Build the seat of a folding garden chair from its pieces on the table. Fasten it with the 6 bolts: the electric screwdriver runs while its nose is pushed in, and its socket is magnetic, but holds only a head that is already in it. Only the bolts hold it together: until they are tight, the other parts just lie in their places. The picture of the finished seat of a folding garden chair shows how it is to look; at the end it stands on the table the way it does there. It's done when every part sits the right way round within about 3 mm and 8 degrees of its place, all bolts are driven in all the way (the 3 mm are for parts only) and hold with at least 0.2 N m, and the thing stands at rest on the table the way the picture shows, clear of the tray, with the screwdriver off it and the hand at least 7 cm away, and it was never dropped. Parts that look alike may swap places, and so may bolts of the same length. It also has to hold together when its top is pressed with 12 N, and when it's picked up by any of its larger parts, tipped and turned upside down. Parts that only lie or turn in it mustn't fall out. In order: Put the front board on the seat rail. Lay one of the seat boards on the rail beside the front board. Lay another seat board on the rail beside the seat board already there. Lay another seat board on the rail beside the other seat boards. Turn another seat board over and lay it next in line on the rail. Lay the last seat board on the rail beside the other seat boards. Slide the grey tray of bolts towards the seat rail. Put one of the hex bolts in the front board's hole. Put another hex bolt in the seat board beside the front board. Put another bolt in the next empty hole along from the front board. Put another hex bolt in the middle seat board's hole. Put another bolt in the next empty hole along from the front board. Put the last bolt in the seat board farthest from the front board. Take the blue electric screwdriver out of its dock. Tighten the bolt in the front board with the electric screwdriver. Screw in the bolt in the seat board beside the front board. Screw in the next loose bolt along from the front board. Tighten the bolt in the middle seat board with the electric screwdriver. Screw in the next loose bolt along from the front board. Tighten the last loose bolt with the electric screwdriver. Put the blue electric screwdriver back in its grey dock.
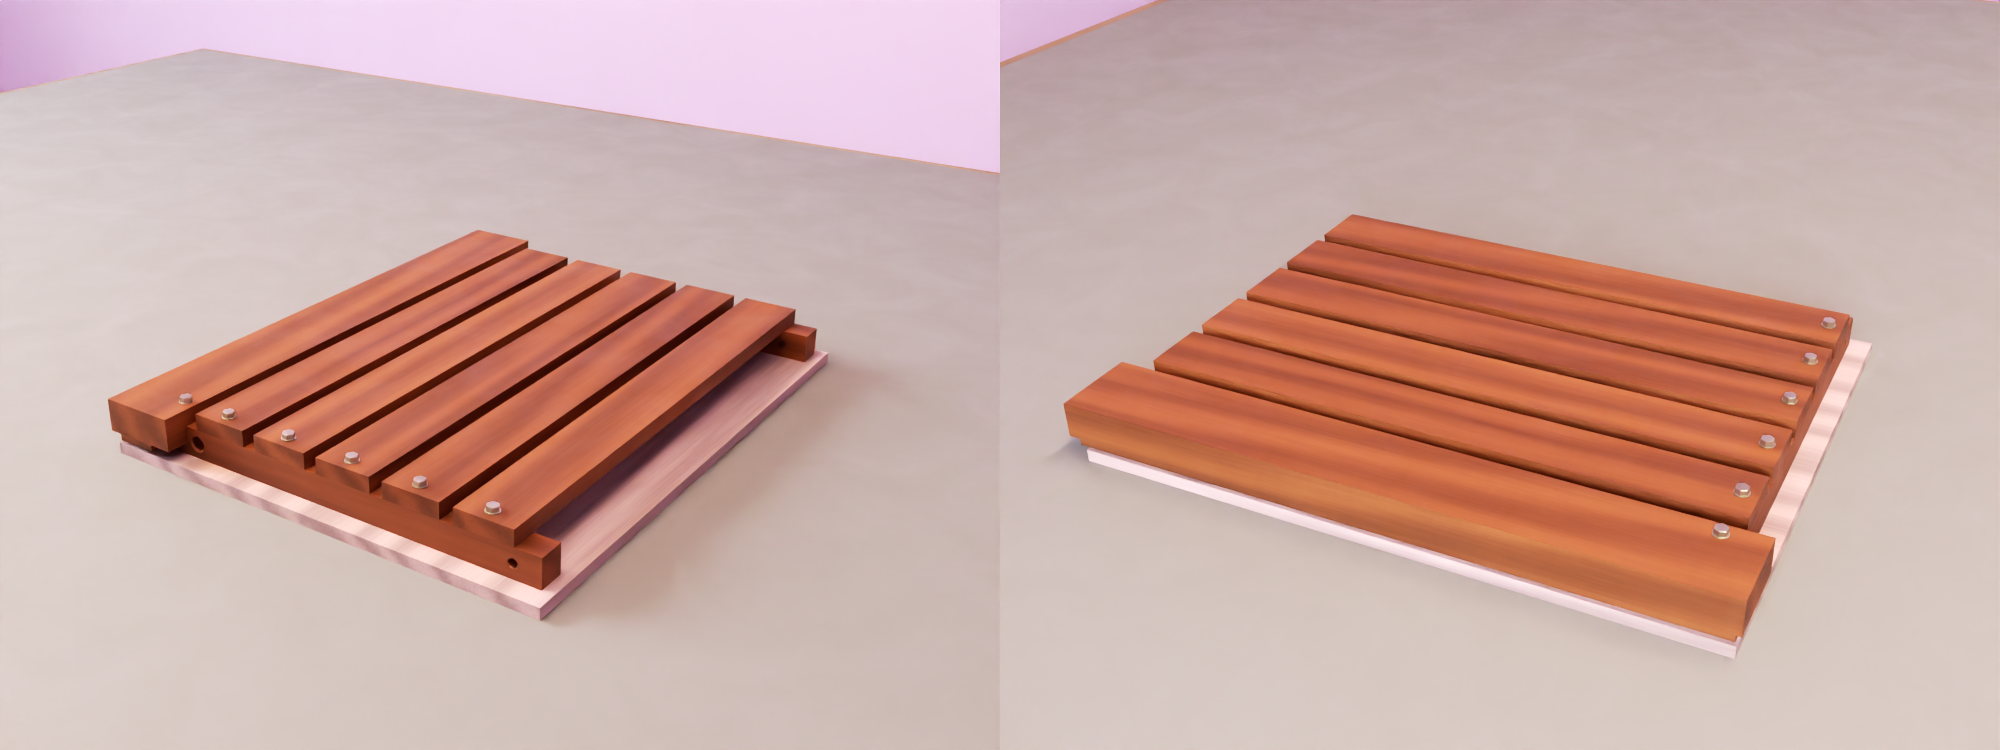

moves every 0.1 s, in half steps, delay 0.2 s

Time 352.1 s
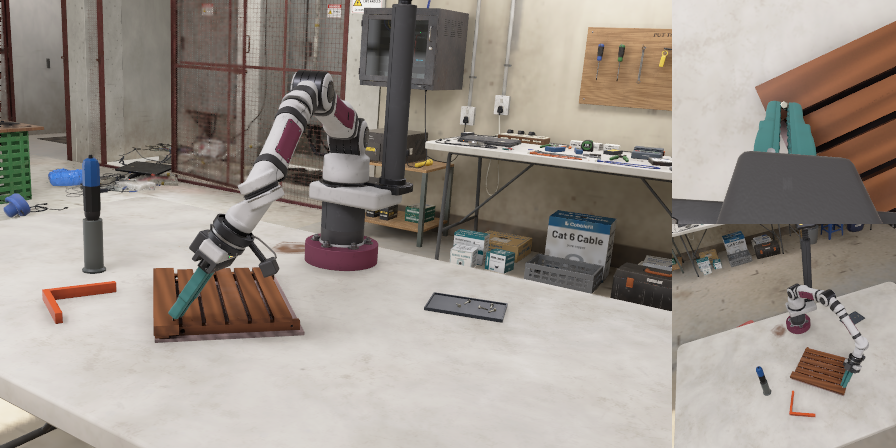C514 R441606516446584503525512596006

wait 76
R502504500
R502500500
R502498500
R502496502
hold
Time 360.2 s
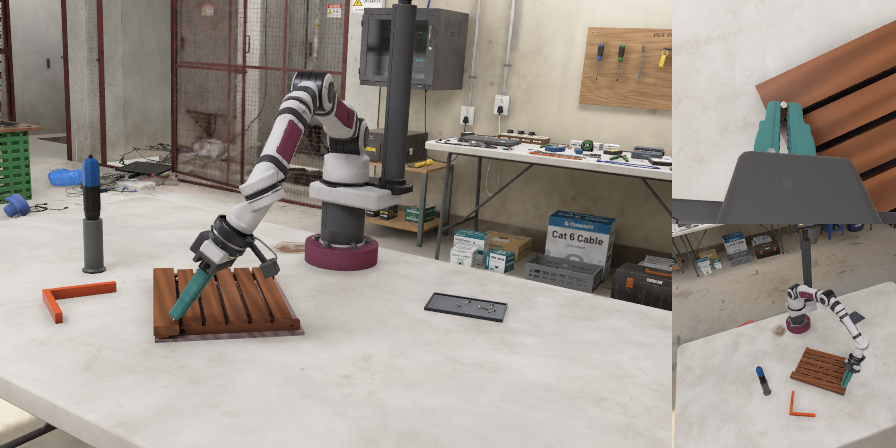C514 R441606516446584503525512596006

hold
R500502500
hold
R500502500
hold
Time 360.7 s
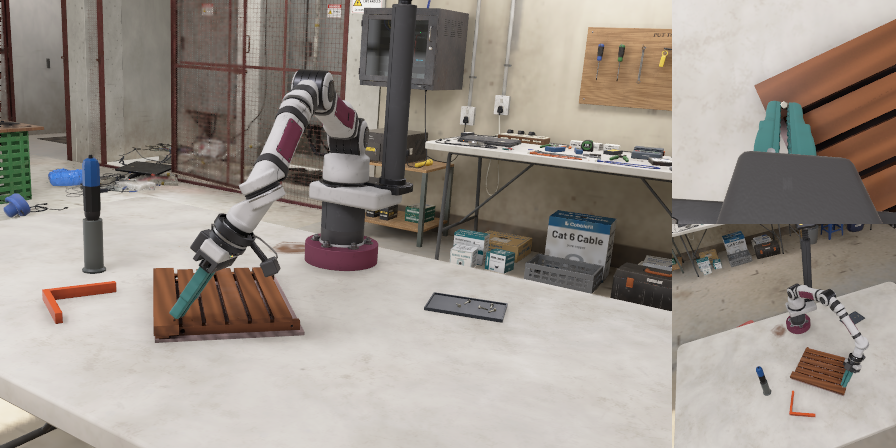C514 R441606516446584503525512596006

R498500500
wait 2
R500502500
R500504500
R502504500
R500506500
hold
